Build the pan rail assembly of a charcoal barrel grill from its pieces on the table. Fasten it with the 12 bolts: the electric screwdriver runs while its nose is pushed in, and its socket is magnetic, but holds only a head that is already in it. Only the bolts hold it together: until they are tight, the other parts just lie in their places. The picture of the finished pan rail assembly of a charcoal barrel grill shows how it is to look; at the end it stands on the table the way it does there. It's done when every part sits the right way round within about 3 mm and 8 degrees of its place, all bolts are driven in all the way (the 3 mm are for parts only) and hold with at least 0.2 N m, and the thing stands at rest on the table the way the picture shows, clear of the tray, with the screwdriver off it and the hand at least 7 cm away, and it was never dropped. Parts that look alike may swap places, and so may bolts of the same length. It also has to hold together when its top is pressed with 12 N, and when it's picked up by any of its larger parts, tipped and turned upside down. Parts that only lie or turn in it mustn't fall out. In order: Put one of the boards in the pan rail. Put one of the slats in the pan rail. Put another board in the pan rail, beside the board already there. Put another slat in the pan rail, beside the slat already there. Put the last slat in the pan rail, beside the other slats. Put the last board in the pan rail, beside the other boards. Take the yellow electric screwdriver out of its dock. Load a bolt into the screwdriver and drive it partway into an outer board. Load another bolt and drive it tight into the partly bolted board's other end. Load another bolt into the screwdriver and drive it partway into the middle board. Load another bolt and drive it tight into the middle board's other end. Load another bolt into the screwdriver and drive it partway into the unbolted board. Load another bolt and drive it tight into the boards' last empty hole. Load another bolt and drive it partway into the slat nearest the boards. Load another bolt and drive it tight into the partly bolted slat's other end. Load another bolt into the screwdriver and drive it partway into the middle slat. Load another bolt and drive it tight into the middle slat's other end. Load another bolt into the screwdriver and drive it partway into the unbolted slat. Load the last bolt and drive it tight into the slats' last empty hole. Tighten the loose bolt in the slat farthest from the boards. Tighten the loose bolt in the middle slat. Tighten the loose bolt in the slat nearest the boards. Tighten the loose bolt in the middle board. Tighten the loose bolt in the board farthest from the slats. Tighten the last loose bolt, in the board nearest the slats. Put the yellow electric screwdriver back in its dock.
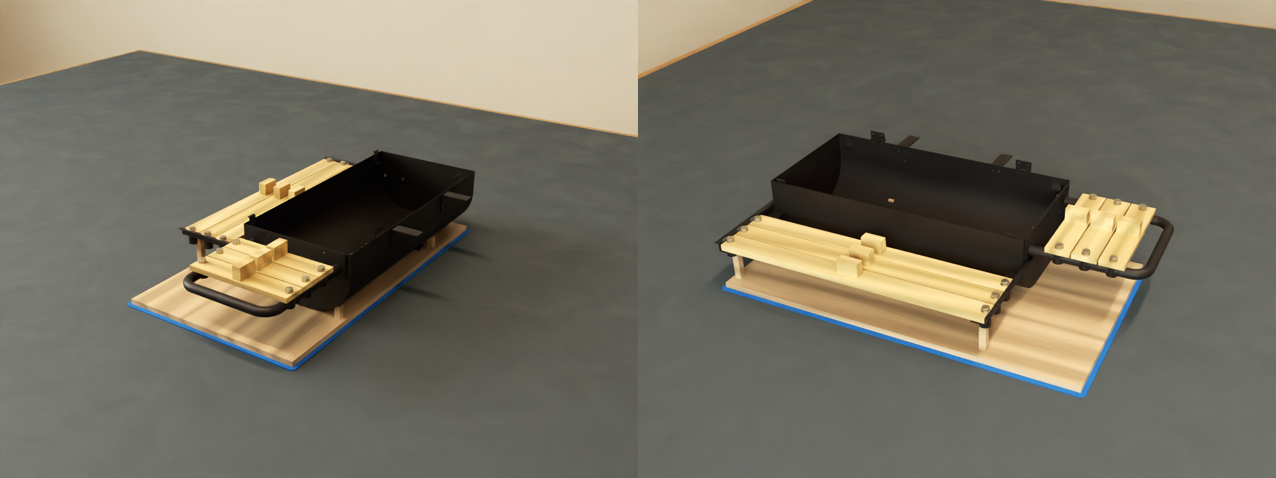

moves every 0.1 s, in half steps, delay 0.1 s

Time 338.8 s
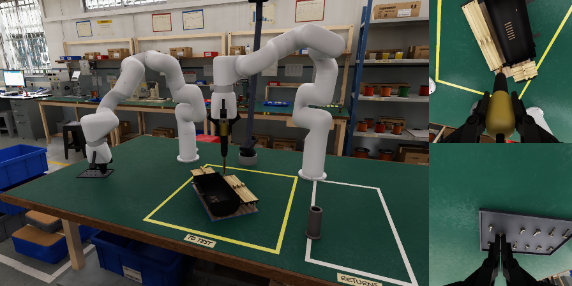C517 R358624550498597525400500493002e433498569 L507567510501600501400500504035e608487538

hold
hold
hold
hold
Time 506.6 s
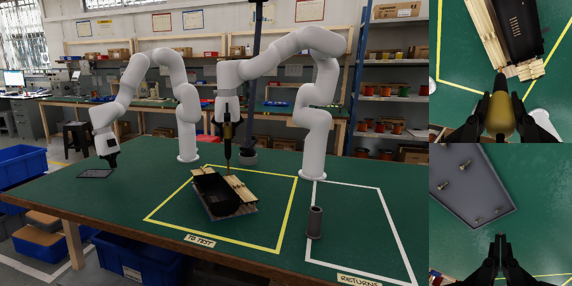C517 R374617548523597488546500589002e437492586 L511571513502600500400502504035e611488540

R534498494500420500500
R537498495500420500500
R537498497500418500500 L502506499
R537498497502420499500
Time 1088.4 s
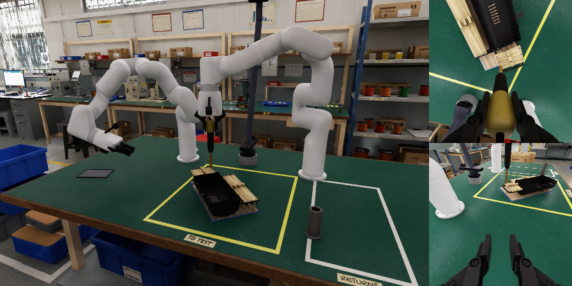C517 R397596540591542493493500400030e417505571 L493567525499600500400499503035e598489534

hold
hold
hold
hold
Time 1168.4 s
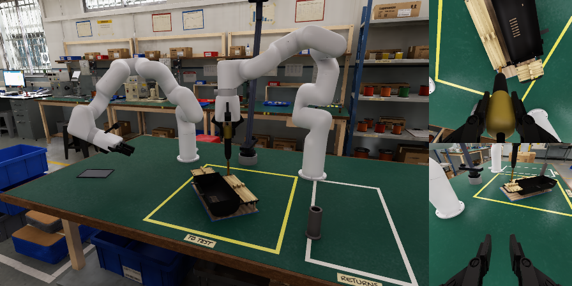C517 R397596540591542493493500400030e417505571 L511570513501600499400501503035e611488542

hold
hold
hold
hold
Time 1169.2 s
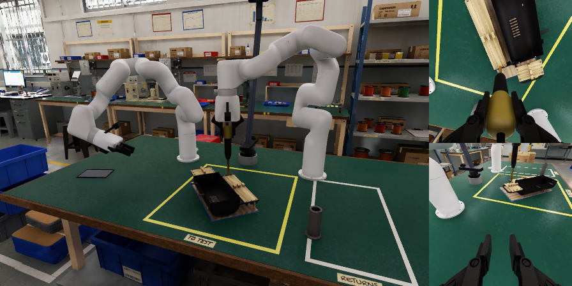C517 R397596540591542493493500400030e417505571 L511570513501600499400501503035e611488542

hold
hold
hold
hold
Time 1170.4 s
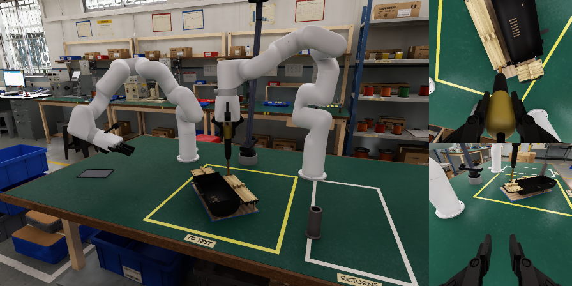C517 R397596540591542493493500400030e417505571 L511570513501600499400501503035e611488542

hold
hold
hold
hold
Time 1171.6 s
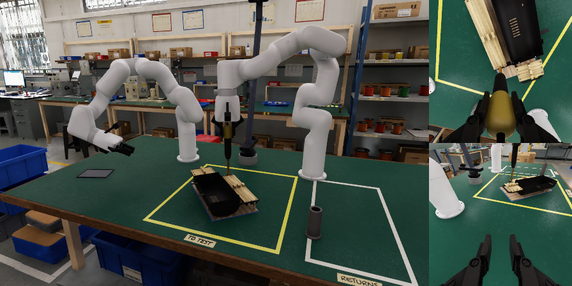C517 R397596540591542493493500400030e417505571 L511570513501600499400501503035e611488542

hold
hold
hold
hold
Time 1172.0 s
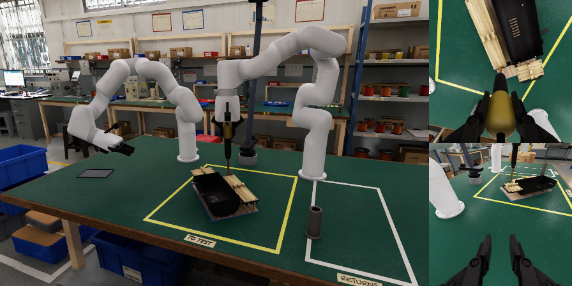C517 R397596540591542493493500400030e417505571 L511570513501600499400501503035e611488542

hold
hold
hold
hold
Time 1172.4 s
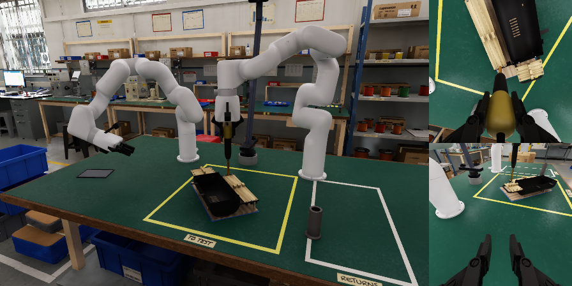C517 R397596540591542493493500400030e417505571 L511570513501600499400501503035e611488542

hold
hold
hold
hold
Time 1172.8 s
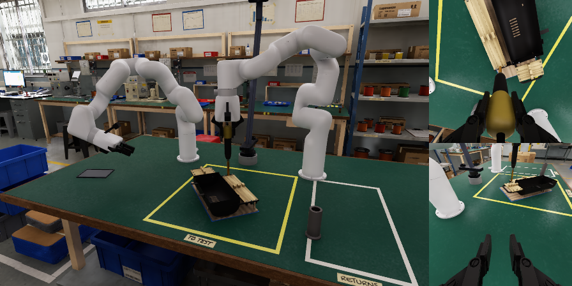C517 R397596540591542493493500400030e417505571 L511570513501600499400501503035e611488542

hold
hold
hold
hold
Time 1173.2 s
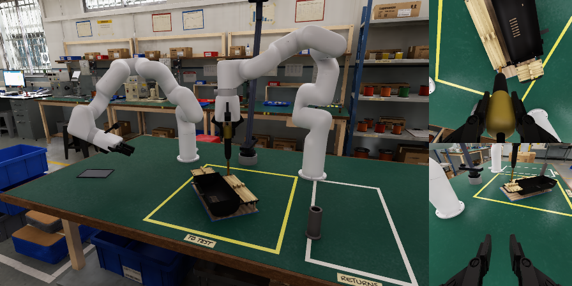C517 R397596540591542493493500400030e417505571 L511570513501600499400501503035e611488542

hold
hold
hold
hold
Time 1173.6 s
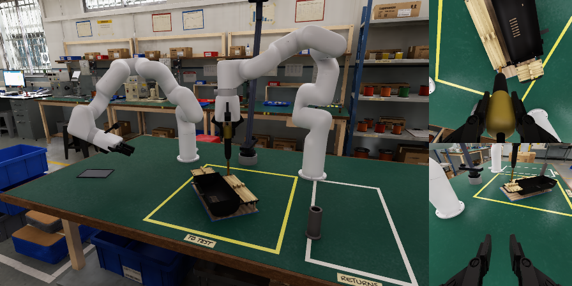C517 R397596540591542493493500400030e417505571 L511570513501600499400501503035e611488542

hold
hold
hold
hold
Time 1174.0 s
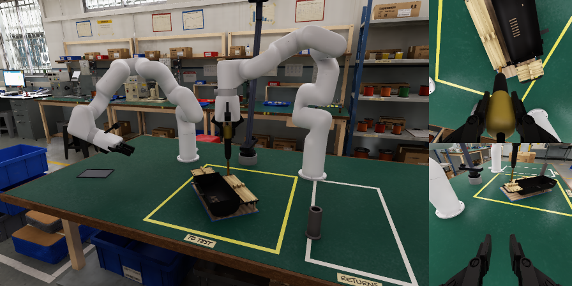C517 R397596540591542493493500400030e417505571 L511570513501600499400501503035e611488542

hold
hold
hold
hold
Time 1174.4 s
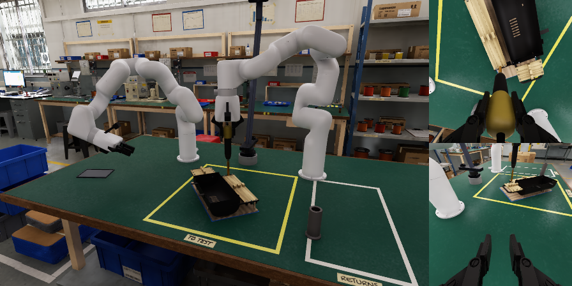C517 R397596540591542493493500400030e417505571 L511570513501600499400501503035e611488542

hold
hold
hold
hold
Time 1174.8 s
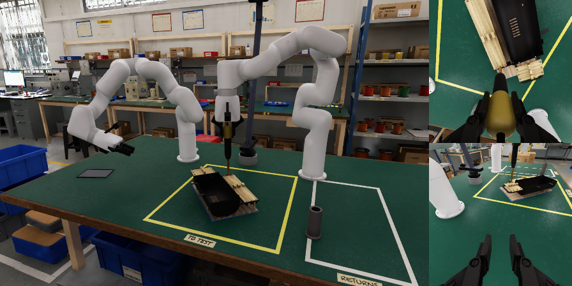C517 R397596540591542493493500400030e417505571 L511570513501600499400501503035e611488542

hold
hold
hold
hold
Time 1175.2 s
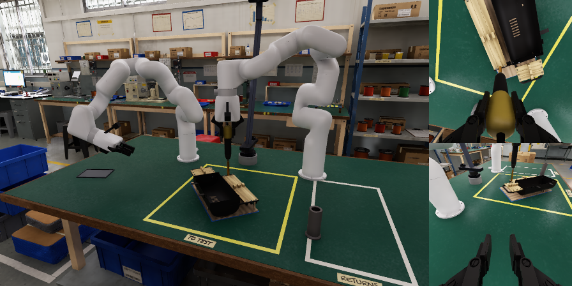C517 R397596540591542493493500400030e417505571 L511570513501600499400501503035e611488542

hold
hold
hold
hold
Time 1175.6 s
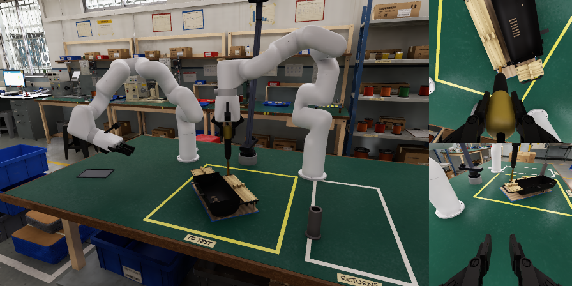C517 R397596540591542493493500400030e417505571 L511570513501600499400501503035e611488542

hold
hold
hold
hold
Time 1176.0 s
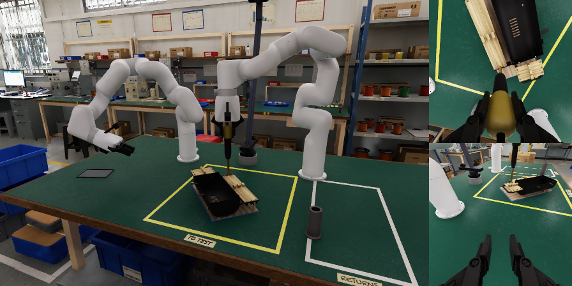C517 R397596540591542493493500400030e417505571 L511570513501600499400501503035e611488542

hold
hold
hold
hold
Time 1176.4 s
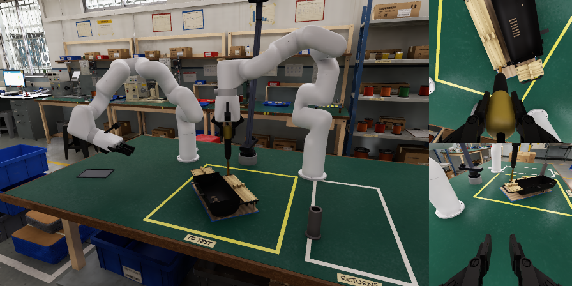C517 R397596540591542493493500400030e417505571 L511570513501600499400501503035e611488542

hold
hold
hold
hold
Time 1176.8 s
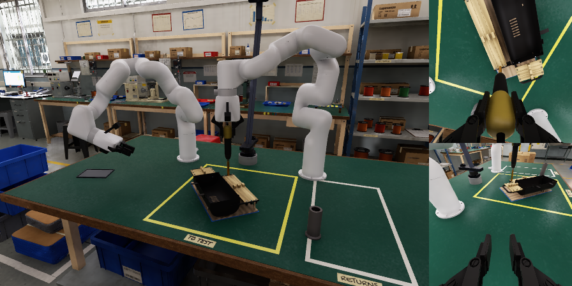C517 R397596540591542493493500400030e417505571 L511570513501600499400501503035e611488542

hold
hold
hold
hold
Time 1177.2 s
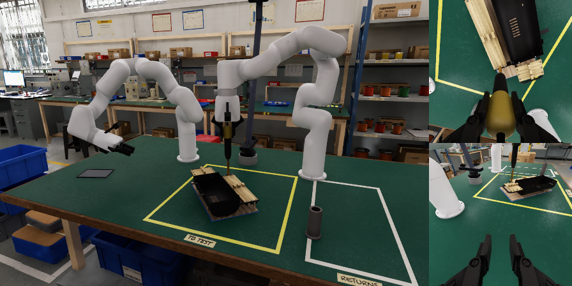C517 R397596540591542493493500400030e417505571 L511570513501600499400501503035e611488542

hold
hold
hold
hold
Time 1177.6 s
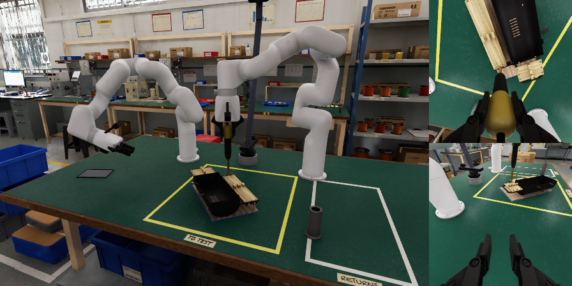C517 R397596540591542493493500400030e417505571 L511570513501600499400501503035e611488542

hold
hold
hold
hold
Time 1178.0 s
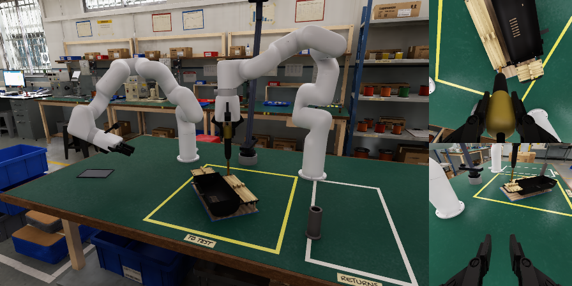C517 R397596540591542493493500400030e417505571 L511570513501600499400501503035e611488542

hold
hold
hold
hold
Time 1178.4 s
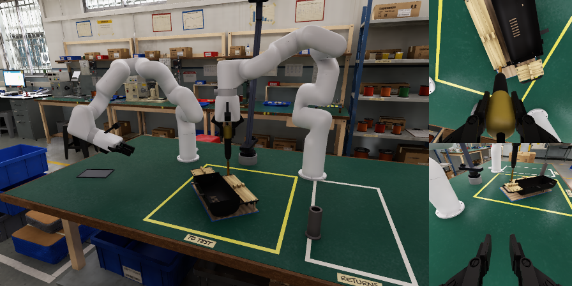C517 R397596540591542493493500400030e417505571 L511570513501600499400501503035e611488542

hold
hold
hold
hold
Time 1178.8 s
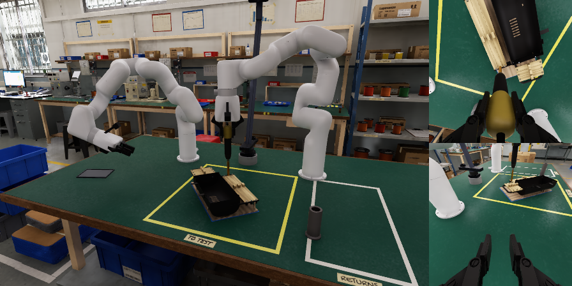C517 R397596540591542493493500400030e417505571 L511570513501600499400501503035e611488542

hold
hold
hold
hold
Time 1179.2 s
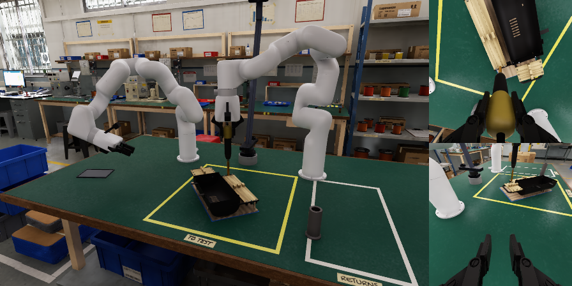C517 R397596540591542493493500400030e417505571 L511570513501600499400501503035e611488542

hold
hold
hold
hold
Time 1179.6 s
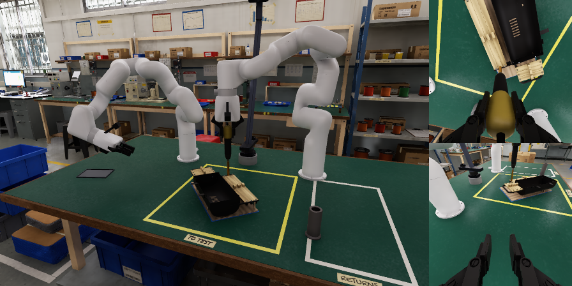C517 R397596540591542493493500400030e417505571 L511570513501600499400501503035e611488542

hold
hold
hold
hold
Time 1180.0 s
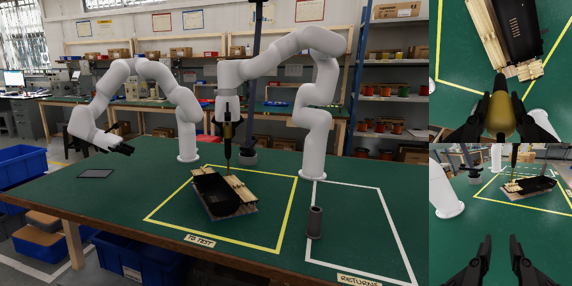C517 R397596540591542493493500400030e417505571 L511570513501600499400501503035e611488542

hold
hold
hold
hold
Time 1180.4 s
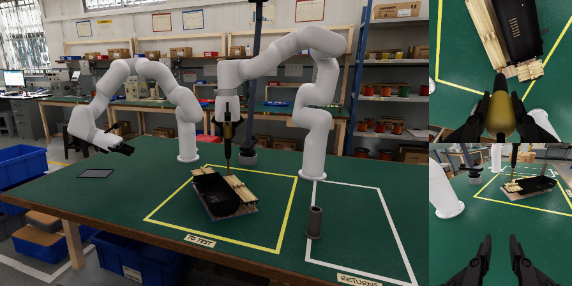C517 R397596540591542493493500400030e417505571 L511570513501600499400501503035e611488542

hold
hold
hold
hold
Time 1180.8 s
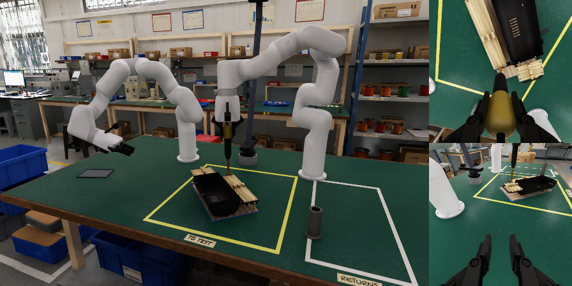C517 R397596540591542493493500400030e417505571 L511570513501600499400501503035e611488542

hold
hold
hold
hold
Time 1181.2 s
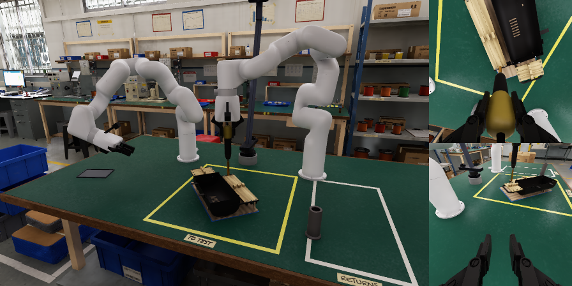C517 R397596540591542493493500400030e417505571 L511570513501600499400501503035e611488542

hold
hold
hold
hold
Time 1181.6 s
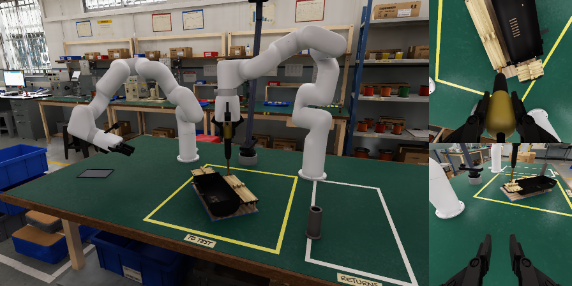C517 R397596540591542493493500400030e417505571 L511570513501600499400501503035e611488542

hold
hold
hold
hold
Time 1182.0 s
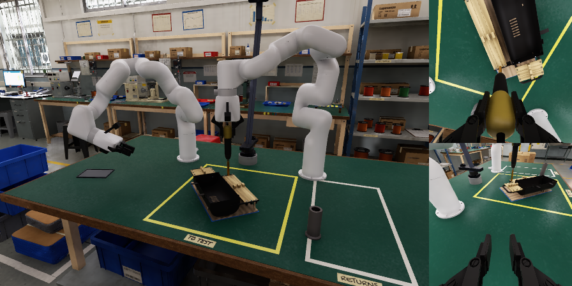C517 R397596540591542493493500400030e417505571 L511570513501600499400501503035e611488542

hold
hold
hold
hold
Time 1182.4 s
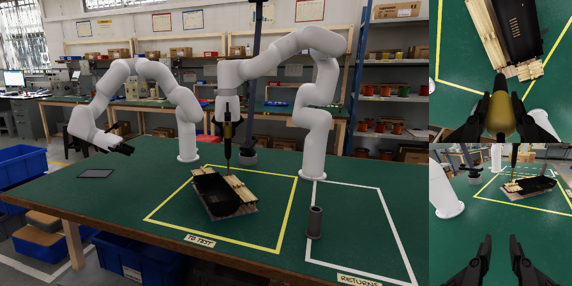C517 R397596540591542493493500400030e417505571 L511570513501600499400501503035e611488542

hold
hold
hold
hold
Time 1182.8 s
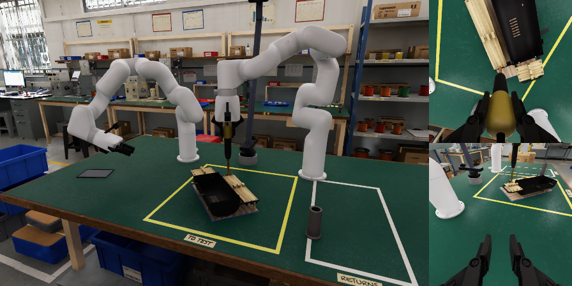C517 R397596540591542493493500400030e417505571 L511570513501600499400501503035e611488542

hold
hold
hold
hold
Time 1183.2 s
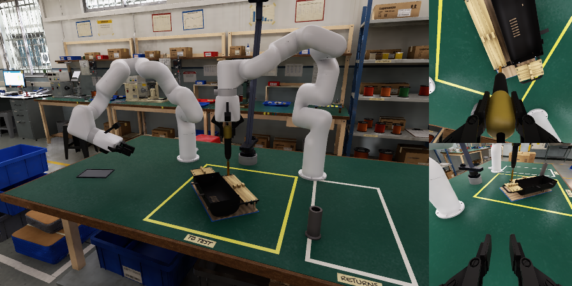C517 R397596540591542493493500400030e417505571 L511570513501600499400501503035e611488542

hold
hold
hold
hold
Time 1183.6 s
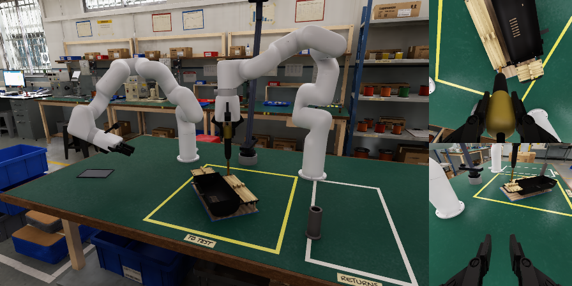C517 R397596540591542493493500400030e417505571 L511570513501600499400501503035e611488542

hold
hold
hold
hold
